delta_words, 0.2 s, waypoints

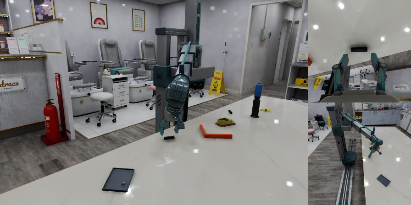R 72 384 887, -12 92 37, -95 0 -31, 62. Base. Camera 425, 0 27 96, 100 0 0

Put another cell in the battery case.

R right 1 down 3 near 1 tipaway 2 tipleft 1 B500501500
